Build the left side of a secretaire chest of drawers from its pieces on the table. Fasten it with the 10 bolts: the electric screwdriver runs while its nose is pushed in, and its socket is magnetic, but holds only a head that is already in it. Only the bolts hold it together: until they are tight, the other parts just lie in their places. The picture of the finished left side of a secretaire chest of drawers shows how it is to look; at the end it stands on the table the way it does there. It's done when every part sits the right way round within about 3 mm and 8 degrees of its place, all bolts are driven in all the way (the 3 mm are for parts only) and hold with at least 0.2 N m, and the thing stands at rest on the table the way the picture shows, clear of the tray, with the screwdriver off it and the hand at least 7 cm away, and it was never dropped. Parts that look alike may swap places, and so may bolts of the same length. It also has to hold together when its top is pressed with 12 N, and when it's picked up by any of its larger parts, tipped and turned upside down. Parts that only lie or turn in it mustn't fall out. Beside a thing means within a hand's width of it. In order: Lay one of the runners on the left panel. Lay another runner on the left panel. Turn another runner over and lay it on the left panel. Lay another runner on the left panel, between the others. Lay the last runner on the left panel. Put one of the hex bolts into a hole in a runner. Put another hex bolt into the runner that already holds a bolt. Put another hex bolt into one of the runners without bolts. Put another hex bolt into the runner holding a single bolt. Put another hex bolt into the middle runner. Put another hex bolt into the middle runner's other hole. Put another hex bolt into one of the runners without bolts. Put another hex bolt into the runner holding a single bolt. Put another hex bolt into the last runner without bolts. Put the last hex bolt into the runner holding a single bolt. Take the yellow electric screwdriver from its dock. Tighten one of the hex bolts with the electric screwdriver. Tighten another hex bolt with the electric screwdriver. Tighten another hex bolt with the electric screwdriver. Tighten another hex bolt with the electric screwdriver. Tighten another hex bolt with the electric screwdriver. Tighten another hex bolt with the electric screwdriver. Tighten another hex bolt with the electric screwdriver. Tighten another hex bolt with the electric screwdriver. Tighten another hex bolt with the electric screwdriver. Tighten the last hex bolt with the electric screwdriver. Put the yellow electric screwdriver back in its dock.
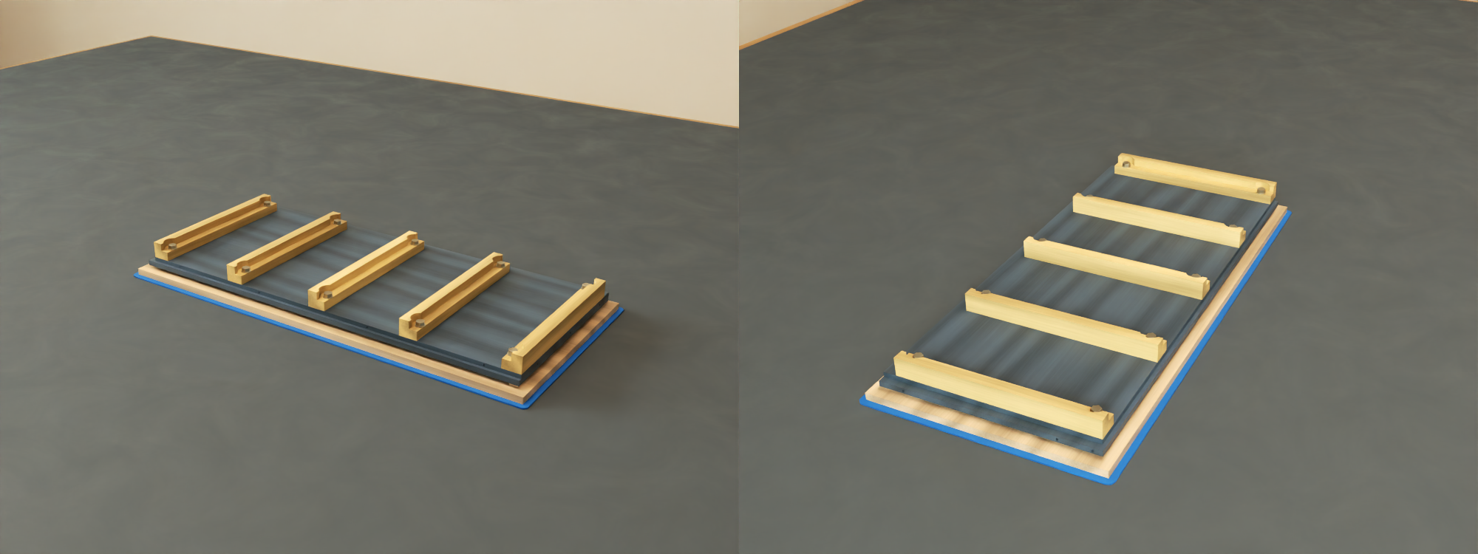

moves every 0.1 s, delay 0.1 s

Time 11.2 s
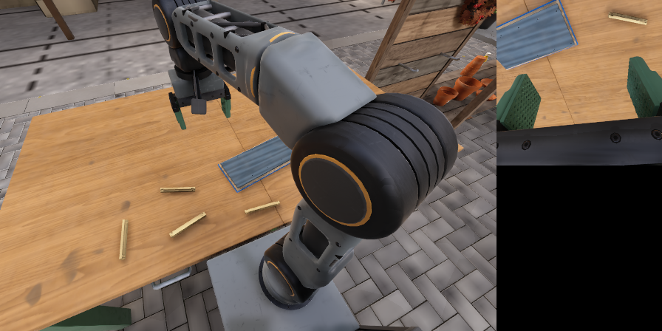C553 R474579344500600500408500461094e525536277

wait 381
R499503500499498499460
R496510501498496497460
R491520502496492494460
R486531503494487491500
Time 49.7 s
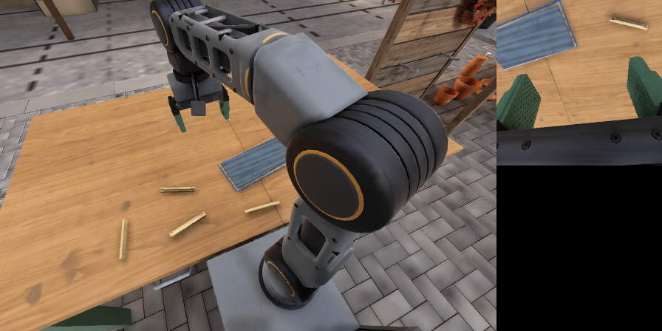C553 R473582345503600498410502457094e524536278

R482540503493483488460
R481546502492480487460
R481547501491479486460
R480548501491479486500
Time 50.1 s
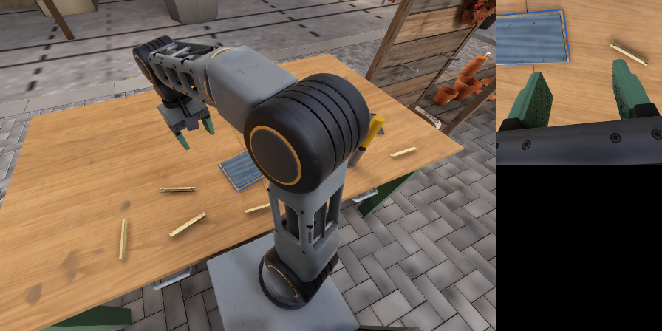C553 R466600346523597490425511435061e514538289

R478549502491480486500
R478547502491480486500
R478546502491479486500
R478546501491480486500
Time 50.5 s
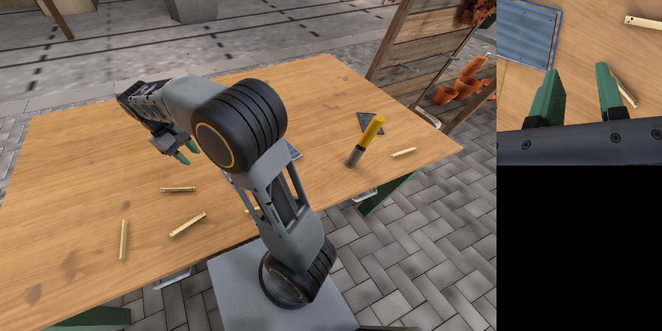C553 R457620346546588488451514414035e497546300

R477546501491480486500
R476545501491480487500
R476543500492480487500
R477541499493481488500
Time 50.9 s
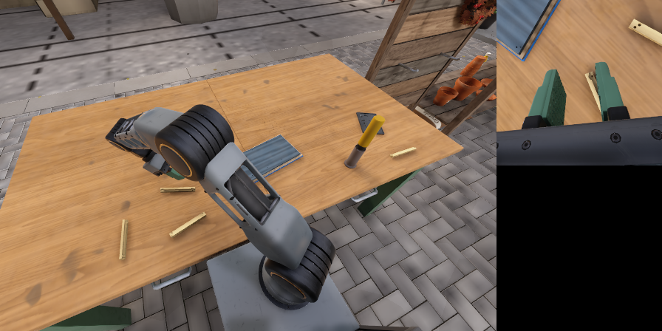C553 R447640347566575494482508402035e479562308

R482533499494485490500
R488523500495490493500
R494513501497494496500
R498505500
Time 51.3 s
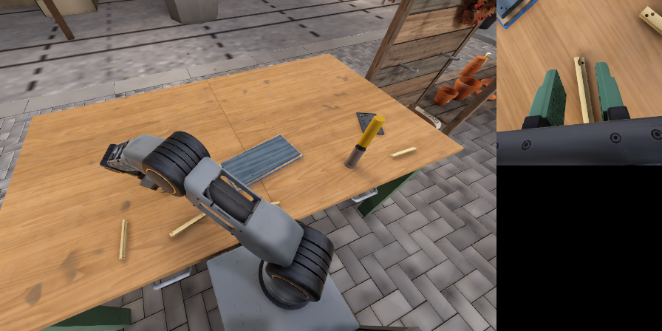C553 R440652346576564502502500400035e467578309

hold
hold
hold
hold
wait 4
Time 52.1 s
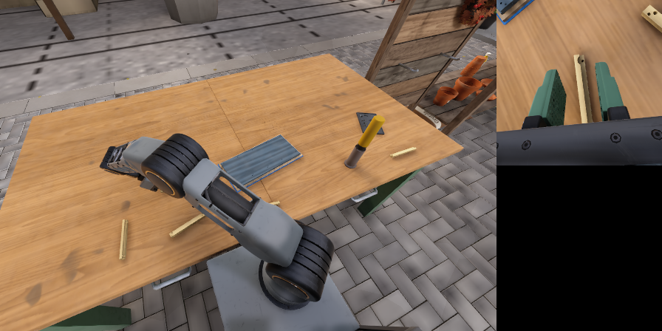C553 R439653346577564502503500400035e466579309

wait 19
R500502500500499500495
R500506501
R501512501
R501516501501500500495
R501517501
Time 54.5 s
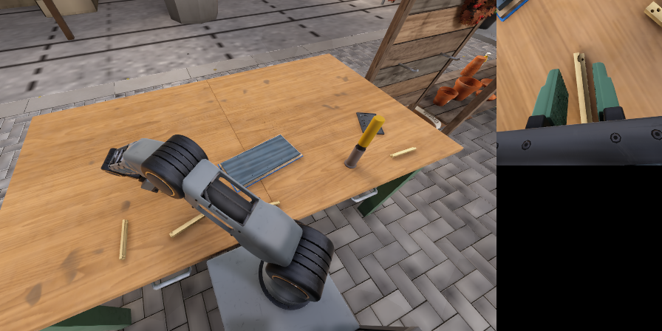C553 R440655347577564503504500400030e465580309

R501516501
R501512501
R500507500
R499504500
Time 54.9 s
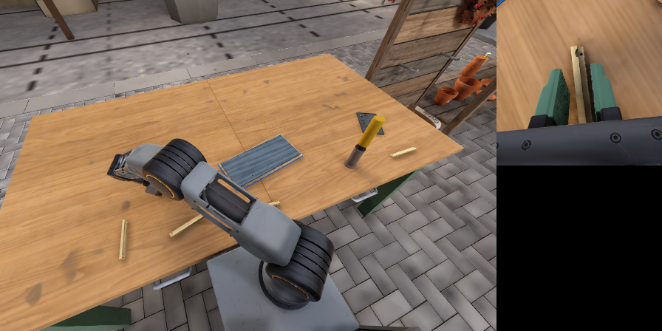C553 R440662347577564504504501400026e464584310

hold
R500500500500500501495
hold
hold
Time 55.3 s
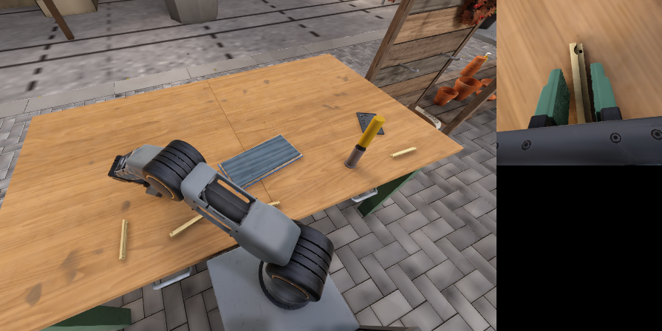C553 R440663347576564504504501400026e464585310

hold
R500500500500500499495
hold
R500500500500500500495
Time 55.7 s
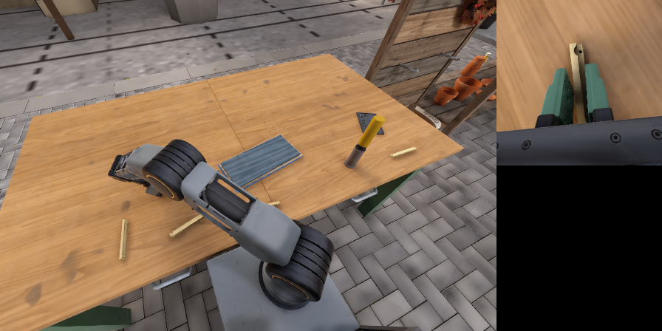C553 R440663347576564504504501400016e463585310

hold
R500500500500500500496
R500500500
hold
hold
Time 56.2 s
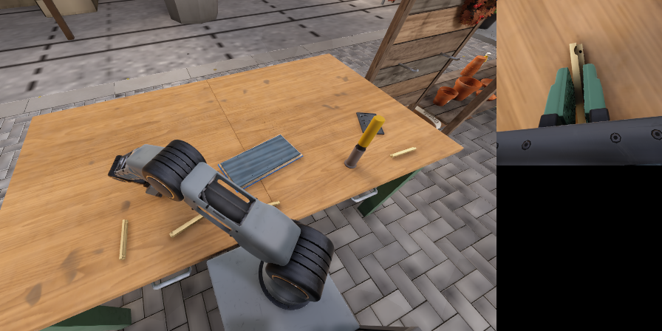C553 R440663347577564504504501400013e463585310

hold
R500500500500500500505
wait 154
R500498500
R501493501
R504487502500502500500
R511482505500505500500
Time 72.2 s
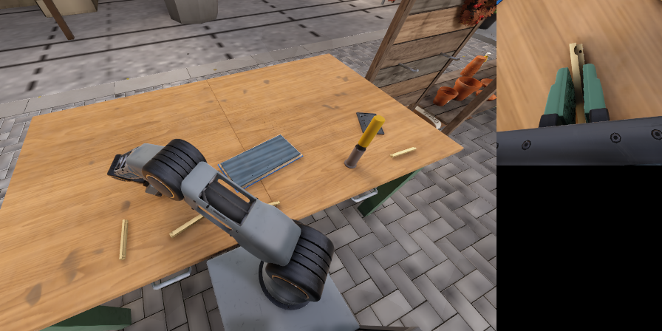C553 R440661347577564504504501400013e464584310

R521481508499510500500
R532485513499516500500
R541489517500520500500
R546492518500522500500
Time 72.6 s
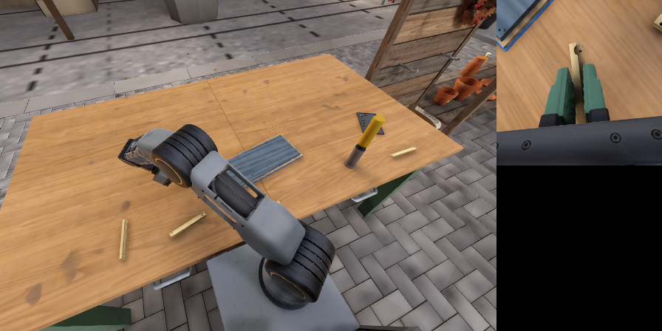C553 R451654351576564489486500401013e470577314

R547494517500523500500
R548496517500524500500
R547496517500523500500
R548496517500523499500
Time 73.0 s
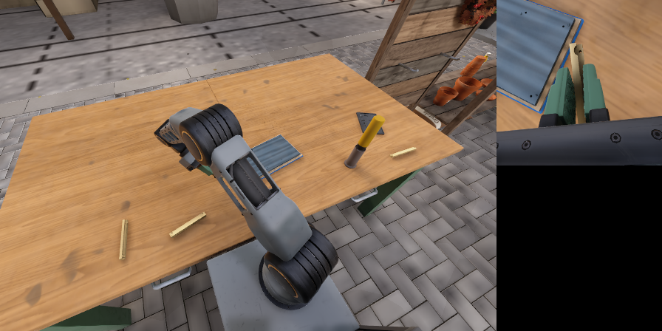C553 R471652359567565465453500412013e482572323

R548496517500524499500
R548497515500523500500
R544499514500521500500
R536504512500517500500
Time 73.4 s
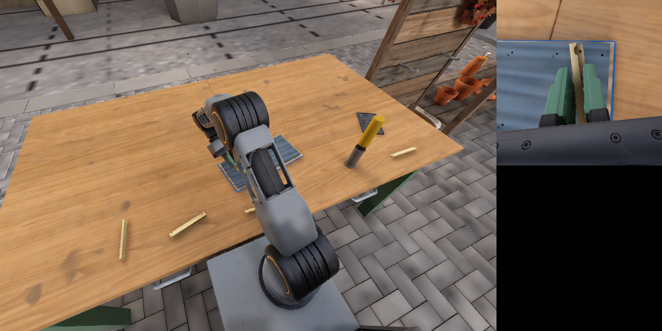C553 R491650366551565444426501433013e495570331

R524509509500512500500
R513513505500506500500
R505514503
R501510501
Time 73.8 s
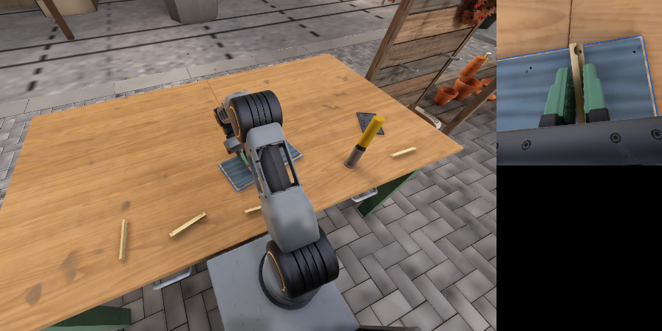C553 R500655369542564436416500445013e503572337

R500506499
hold
hold
hold
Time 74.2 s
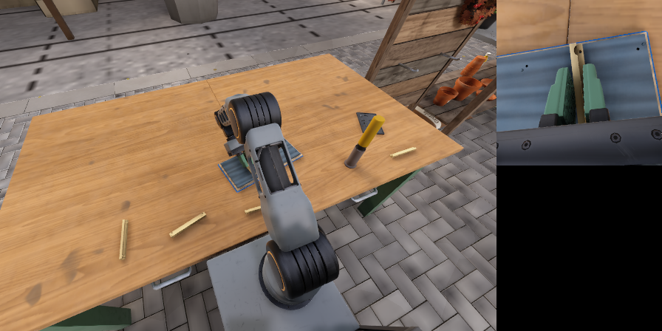C553 R500657369543564436417500445013e503573338

R500500500
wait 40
R500501501500501500500
R499502501
R499504502499501500500
R499504501
R500504500
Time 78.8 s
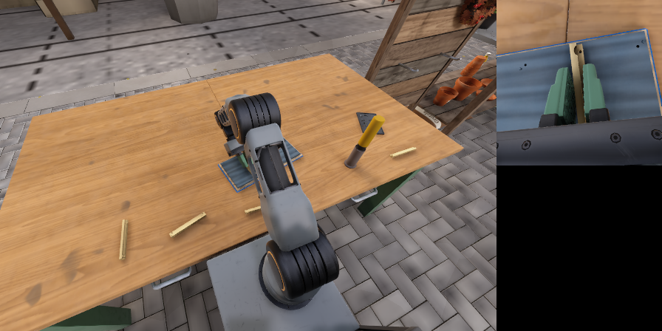C553 R500658369542564436416500446013e503575338

R500504500
R500504500
hold
hold
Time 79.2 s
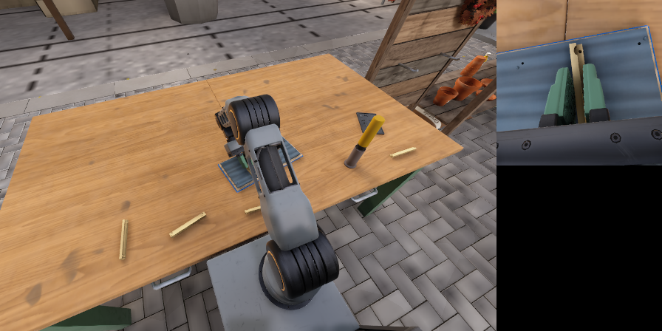C553 R500659370542564435416500446013e503576339

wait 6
R500501500
R500500500500500500516
hold
hold
hold
hold
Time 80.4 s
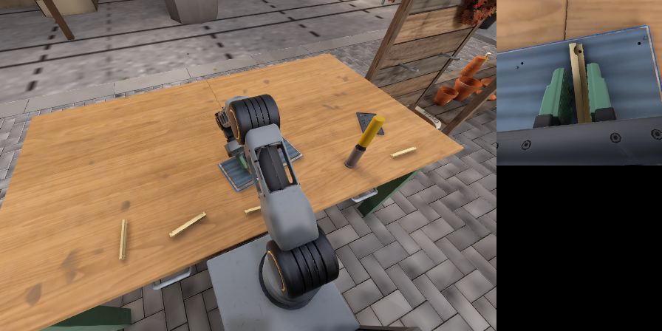C553 R500659369542564435416500446024e503576339

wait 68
R500499500
R500495500
R499489500500500500506
R493484498
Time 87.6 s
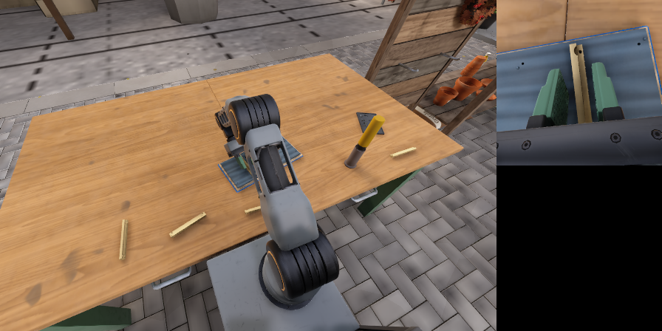C553 R500658369542564435416500446029e503575339

R485482494500501500500
R473486488500502500500
R463492483500503500500
R455497478500504500500
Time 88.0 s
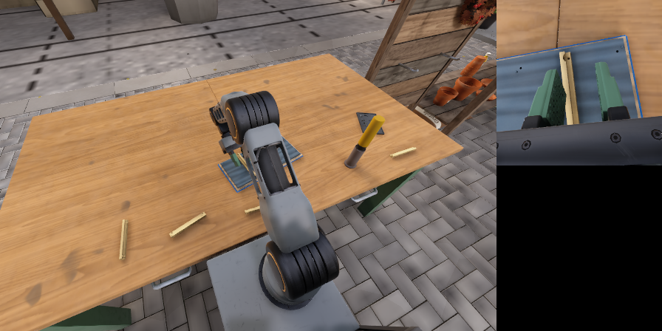C553 R494652367541564435415500447035e501572336

R452499475500504500500
R452501474500504500500
R452502473500505500500
R451501472500505500500
